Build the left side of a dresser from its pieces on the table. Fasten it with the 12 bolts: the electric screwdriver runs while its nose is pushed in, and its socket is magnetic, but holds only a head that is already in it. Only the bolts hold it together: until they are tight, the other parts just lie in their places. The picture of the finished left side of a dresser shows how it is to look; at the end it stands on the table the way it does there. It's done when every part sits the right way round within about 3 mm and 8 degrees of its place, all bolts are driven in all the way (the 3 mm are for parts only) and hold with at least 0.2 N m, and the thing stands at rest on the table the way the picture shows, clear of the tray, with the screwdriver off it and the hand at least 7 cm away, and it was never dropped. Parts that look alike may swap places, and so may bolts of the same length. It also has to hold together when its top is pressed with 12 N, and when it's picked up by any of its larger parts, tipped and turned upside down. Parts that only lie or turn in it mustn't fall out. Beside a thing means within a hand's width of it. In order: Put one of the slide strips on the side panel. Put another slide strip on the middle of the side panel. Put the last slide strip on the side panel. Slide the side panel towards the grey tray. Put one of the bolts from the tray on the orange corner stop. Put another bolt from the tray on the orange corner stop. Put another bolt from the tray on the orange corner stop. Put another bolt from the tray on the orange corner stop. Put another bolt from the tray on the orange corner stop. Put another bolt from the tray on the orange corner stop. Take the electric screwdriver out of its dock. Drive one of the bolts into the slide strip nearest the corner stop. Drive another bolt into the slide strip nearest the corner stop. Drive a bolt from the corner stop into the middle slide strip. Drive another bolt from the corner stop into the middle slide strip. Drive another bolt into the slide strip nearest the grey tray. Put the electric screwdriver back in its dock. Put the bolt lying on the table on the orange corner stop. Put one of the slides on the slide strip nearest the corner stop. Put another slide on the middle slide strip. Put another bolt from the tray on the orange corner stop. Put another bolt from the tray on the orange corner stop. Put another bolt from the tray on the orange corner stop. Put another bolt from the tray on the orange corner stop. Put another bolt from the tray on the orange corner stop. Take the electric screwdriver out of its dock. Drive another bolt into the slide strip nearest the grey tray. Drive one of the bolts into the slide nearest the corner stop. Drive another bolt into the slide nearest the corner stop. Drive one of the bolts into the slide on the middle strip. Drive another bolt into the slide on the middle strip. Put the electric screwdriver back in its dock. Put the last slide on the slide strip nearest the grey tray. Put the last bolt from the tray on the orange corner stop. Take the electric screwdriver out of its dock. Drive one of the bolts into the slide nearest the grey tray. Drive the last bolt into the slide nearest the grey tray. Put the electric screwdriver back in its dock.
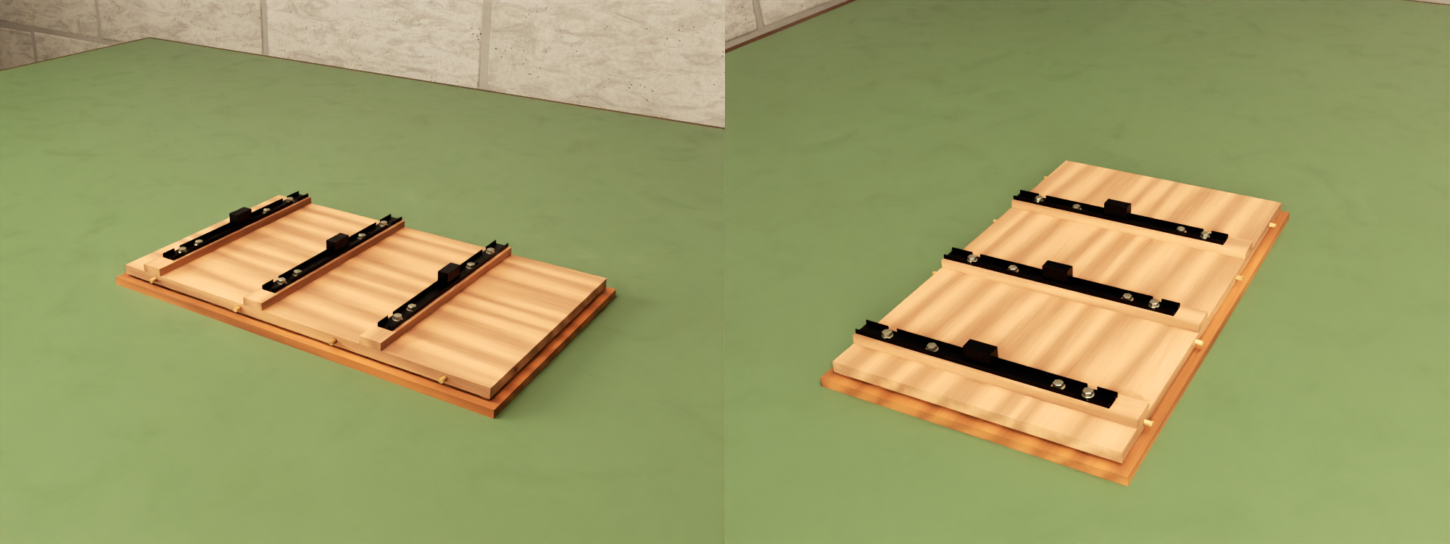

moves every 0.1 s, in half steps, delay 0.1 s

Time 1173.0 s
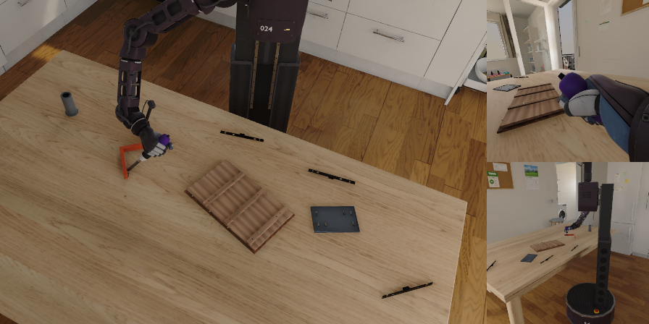C552 R457782477579559485507467406000t531555586i516529560m505527561r492524557l481528549e433712539

R503500486
R503500486
R503500486
R503500488t498504498
R503498488
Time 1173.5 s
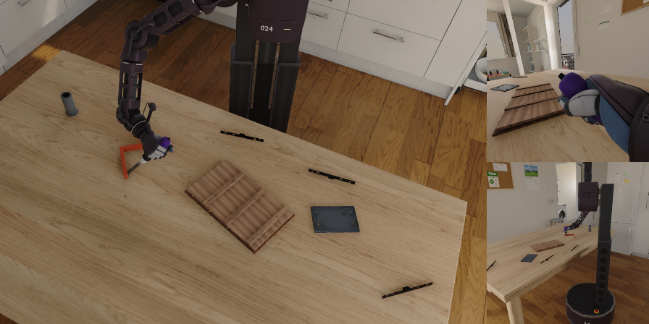C552 R458783475579560485507467406000t531555585i516529561m505527561r492524557l481528549e433713538

R503498486
R505498486
R505498486
R505498488
R503498490
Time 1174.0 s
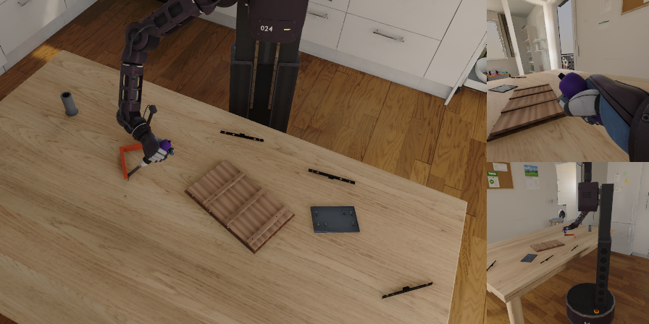C552 R459782472579560485507467406000t531555585i516529561m505527561r492524557l481528549e434714536

hold
hold
Rr499512489
hold
hold
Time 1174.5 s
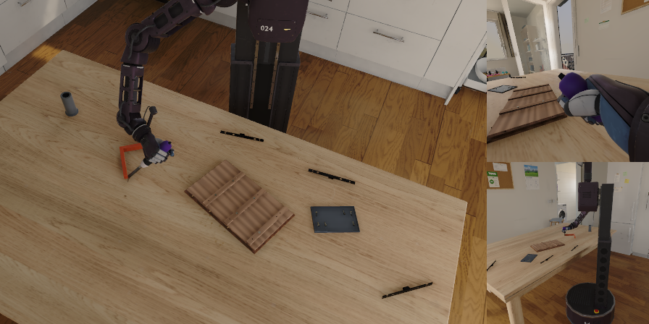C552 R459782470579560485507467406000t531555585i516529561m505527561r492524557l481528549e434714536

hold
Ri502509483
hold
hold
Rm499513489
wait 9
Rm500513489
hold
Rt497504498
hold
hold
Ri501509483
hold
Rm500513489
hold
hold
hold
hold
hold
hold
R500498498
R502496496t498505498
R505494492
R505494490
R505496490t498505497
R505498490
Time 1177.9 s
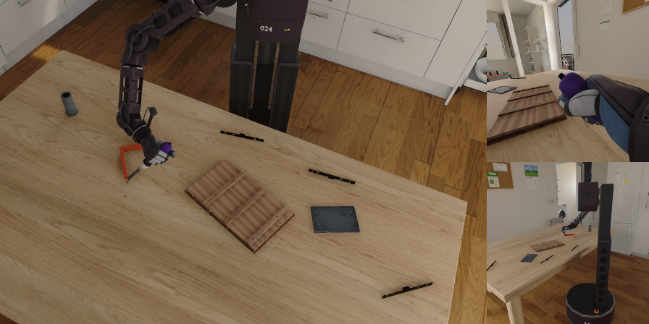C552 R460782469579559485507467406000t530554586i516529561m505527561r493524557l481528549e434714535

R503498492
hold
Rm501513489
R502498500
Rt498505496
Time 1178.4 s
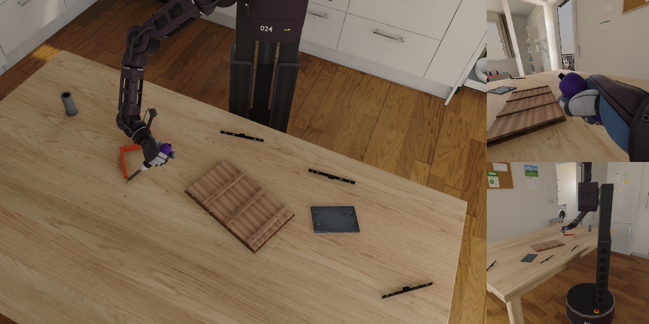C552 R460782468579559485507467406000t530555586i516529560m505527561r493524557l481528549e435715534

hold
hold
Rm499513489
hold
hold
hold
Rt498504498
hold
hold
Ri502509483
hold
Rr499511489
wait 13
Rl501509491
hold
hold
hold
hold
Rt498505497
hold
hold
hold
Rm500513490
hold
hold
Ri501509483
hold
hold
hold
hold
hold
hold
hold
Rl501509492
hold
hold
hold
hold
hold
hold
hold
hold
Rm500512489
R506494500
R512488503
R514474505
R512460505
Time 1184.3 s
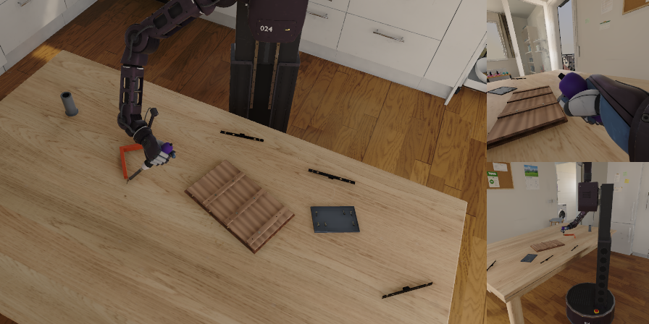C552 R461781468579559485507467406000t531555585i516529560m505527560r493524557l481528549e434714535

R508454503
R504456500r499512490
R500462500
R500470500
R502480500
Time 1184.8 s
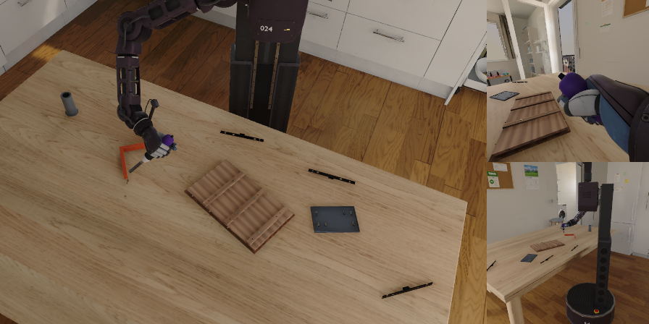C552 R462772468579560485507467406000t531555585i516529560m505527560r493524557l481528549e429706538

R502488500
hold
hold
hold
Rr499511489
hold
hold
hold
hold
Rm500513490
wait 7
Ri502509484
R502484500m499513489
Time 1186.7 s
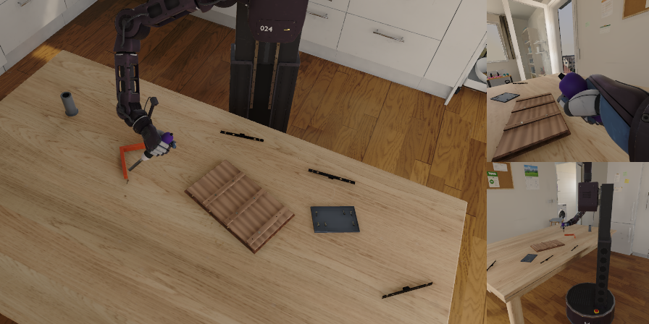C552 R462770468579559485507467406000t531555585i516529560m505527561r493524557l481528549e428704538

R502468498
R502450498
R502442500
R502440502
R502446502
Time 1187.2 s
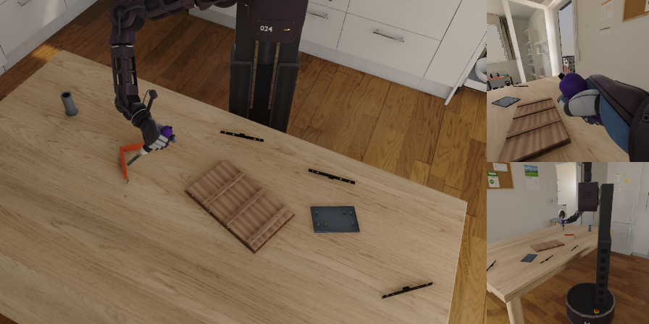C552 R462760468579560485507467406000t531555585i517529561m504527561r493524557l481528549e425697539

R502458500
R502466500
R502478500
hold
Ri501509483m500513489
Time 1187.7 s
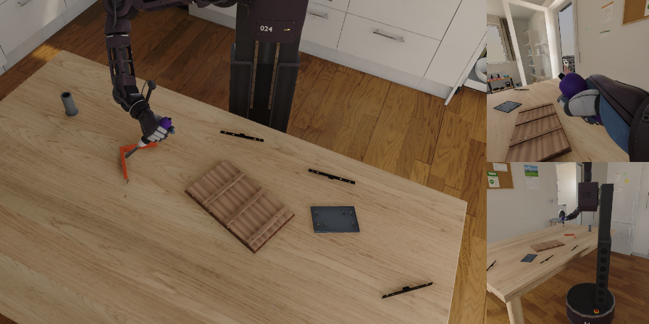C552 R462752468579560485507467406000t531555585i517529561m504527561r493524557l481528549e422687539

Rr498511489
Rt498506497
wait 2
B498496496
B493488486
Rm501513489 B487477474
Rr499511489 B480467463
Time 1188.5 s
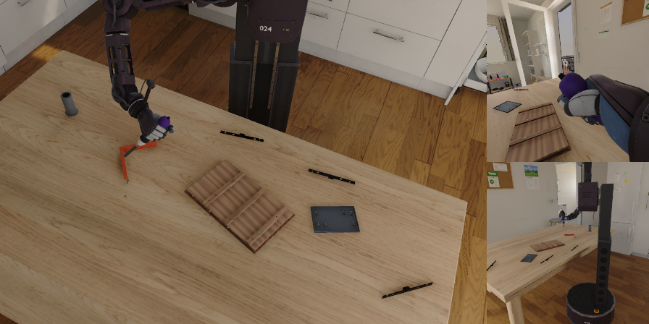C552 R460752470579560484506467406000t531555586i516529560m504527561r492524557l481528549e420687542

B475458454
Rt498505497 B471453447
B468448441
B467447439
R506496500m499513489 B467446438
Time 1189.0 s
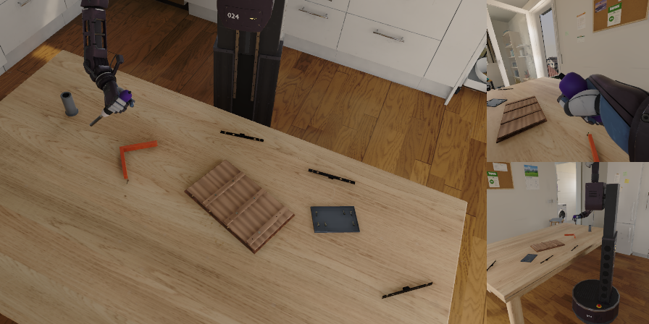C552 R423752499575559471490467406000t531555586i516529560m505527561r492524557l481528549e397687576

Rr499512489 B468449442
B470453446
B475460454
B480467462
B487476474
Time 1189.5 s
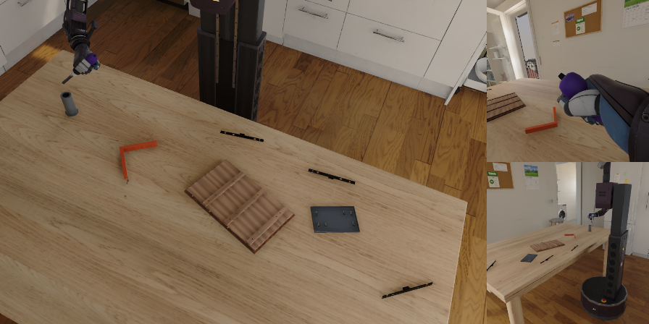C552 R389752540568559456471467410000t531555586i516529560m504527561r493524557l481528549e379687621

B493487485
hold
hold
Rl501508491
Rt497505497
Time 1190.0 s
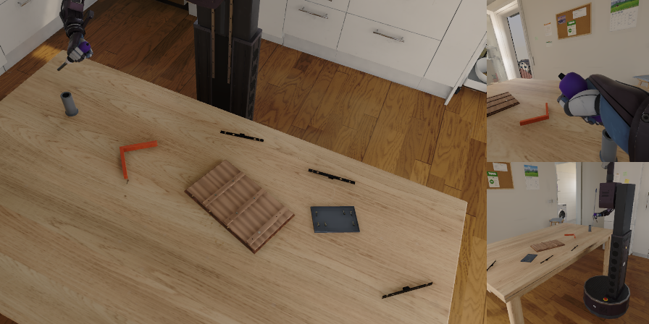C552 R382752551565559453466467412000t531555586i516529560m504527561r493524557l481528549e376687633

Rr499512489
hold
hold
hold
hold
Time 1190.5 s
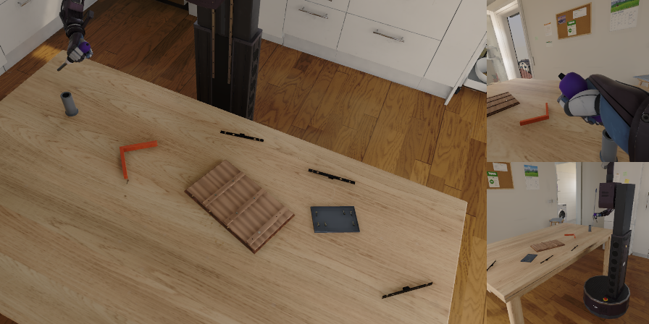C552 R382752551565559453466467412000t530555586i516529560m504527560r493524557l481528549e376687632

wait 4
Rm500513490
hold
R502496498
R499488488496506496500
R492478473491516487500
R485468459486526479500t498504497
R476460448482534471500
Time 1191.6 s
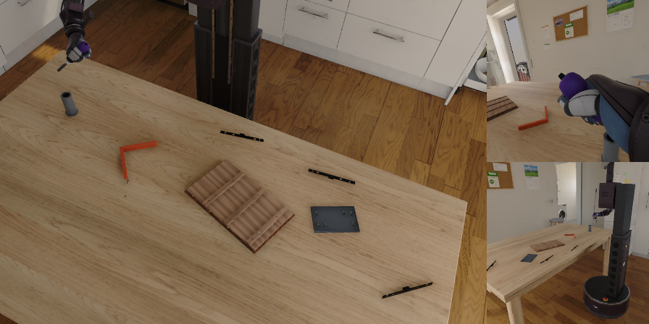C552 R381750549565555449461466414000t530555586i516529560m505527561r493524557l481528549e376688632

R470454444478538466500
R464452441477540464500
R462456445477542464500i502509484
R458460451477542464500
R455466460477544464500
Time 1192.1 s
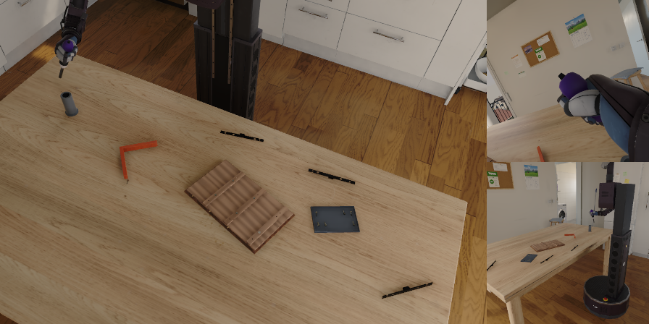C552 R373739535557526422429468437000t530555585i516529560m505527561r493524557l481528549e379697633

R452470466479542464500
R456476475480540466500l501509492
R463484479482534471500m500513489
R473500486486528477500
R483516493489520485500
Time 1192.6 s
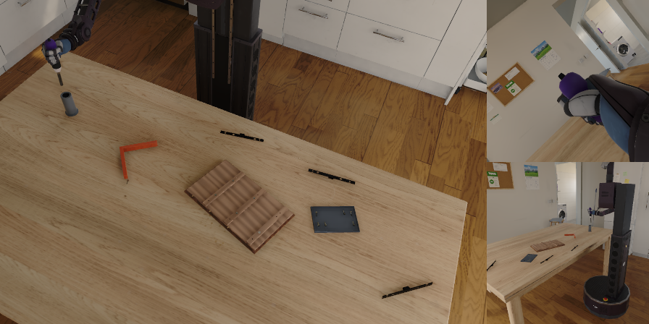C552 R361732527533497405407484468000t530555585i517529561m505527561r493524557l481528549e387712632

R492526497
R498528500498504498500
R502518500
hold
R502500498502500500500
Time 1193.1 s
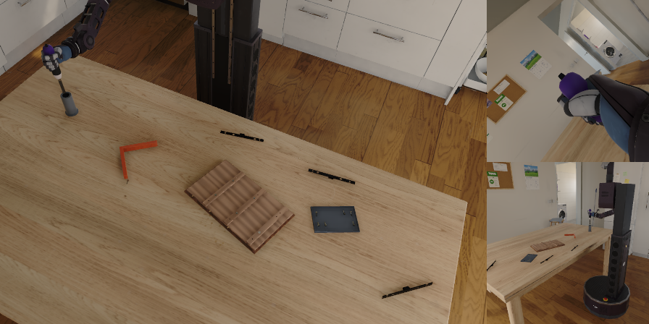C552 R358737526524490403403489477000t530555585i517529561m505527561r493524557l481528549e391719629

hold
hold
R502498500502500500500
Rt499504498
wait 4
R506508500t498505497i501509483
R508524505
R508542505
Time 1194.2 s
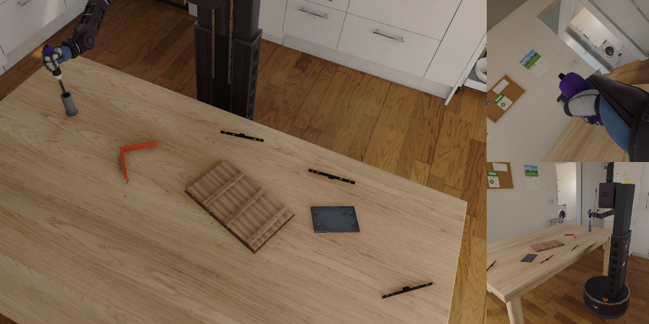C552 R358738526524491403403490477000t531555585i517529560m505527561r493524557l481528549e391719629

R504552502
R502554500
R500550500
R500544500
R500536498
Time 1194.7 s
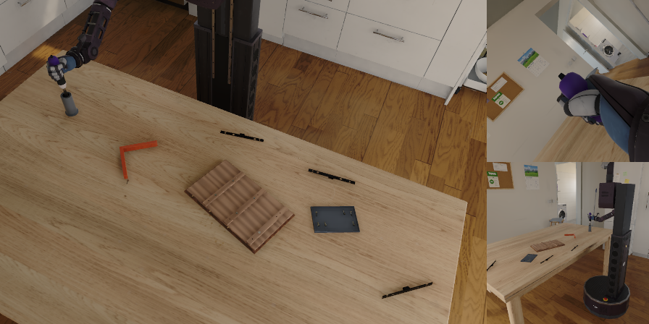C552 R359750527524490403403490477000t531555585i516529560m505527561r493524557l481528549e393723624

R502530498
R502520500
R502514500t497505498
hold
hold
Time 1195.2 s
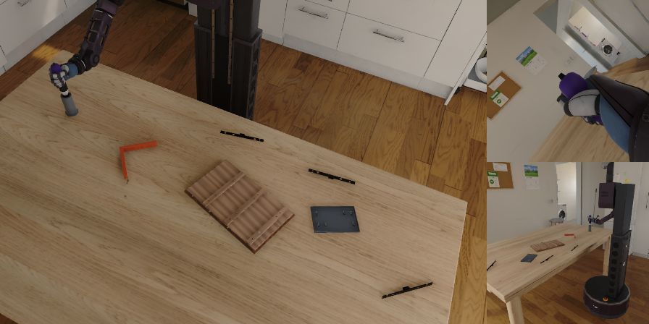C552 R358757527524490403403490477000t531555585i516529560m505527561r493524557l481528549e394726620

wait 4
Rt498505496
R502500500
R502504502
R502506502
R502506500
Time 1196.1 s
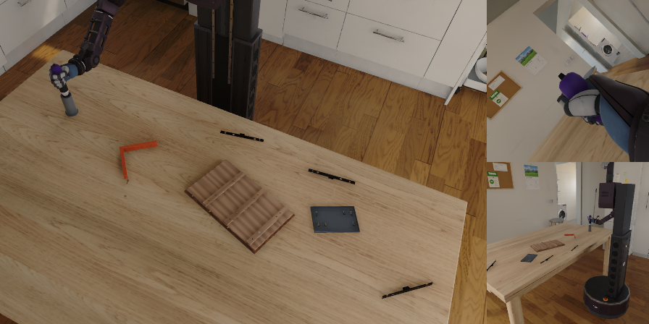C552 R358758527524491403403490477000t531555585i516529560m505527561r493524557l481528549e395726620

R502506498
R502506498
R502506498
R502506498
R502508500
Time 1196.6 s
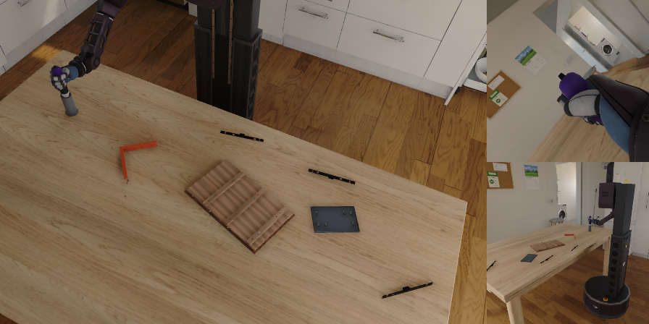C552 R358759527524491403403490477000t531555585i516529560m505527561r493524557l481528549e395727618

R502508500t498504498
R504506500
R502506500
R502508500
R502498500
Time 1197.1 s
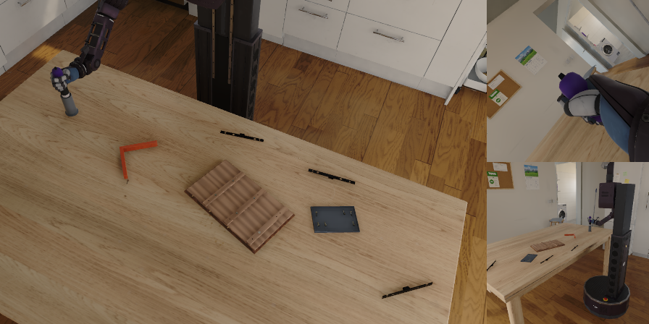C552 R359761527524491403403489477000t531555585i516529560m505527561r493524557l481528549e395728617

Rl502509492
Ri501509484
Rl502508492
hold
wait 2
R502500500500500500500t499500500i501505494m500506493r499505494l500503498
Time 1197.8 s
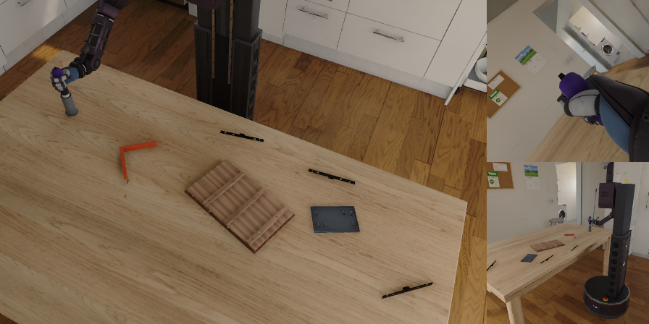C552 R358761527524491403403490477000t531555585i516529561m505527561r493524557l481528549e395728617

Rt499494507i501501505m500503500r499505496
Rt495477517i501508529m500508518r499503506l501500504
Rt489457520i502533544m499531539r498518534l500503522
Rt484446512i502556536m499550540r497543544l497525539
Rt490460504i501550517m499553527r497561536l495550535
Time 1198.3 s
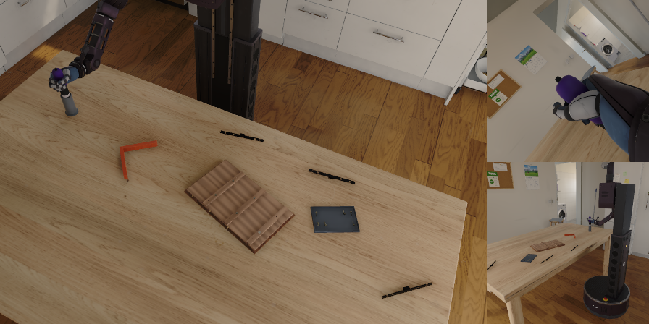C552 R358761527524491403403490477004t525526605i518545599m504541589r492530578l481527561e395728617

Rt491473497i499531500m500532508r499546514l493558518
Rt495487497i499511498m500515500l497549500
Ri499503499m500508499r500512497l499540489
Rl500533486
Rr500506499l502507496
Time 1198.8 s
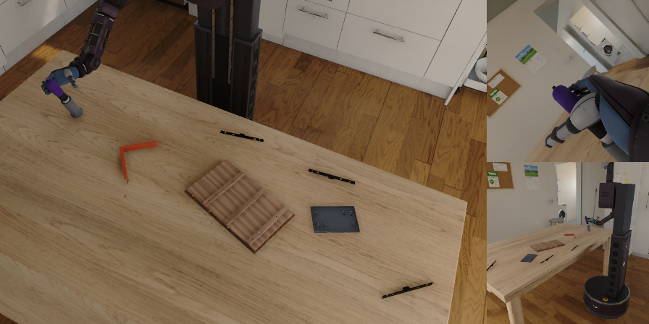C552 R359761527524491403403489477081t513490603i518590604m504587605r490586603l474590584e395727617

Rl502497502
R497498508
R494500526t499502501l501496503
R488502547
R485504569
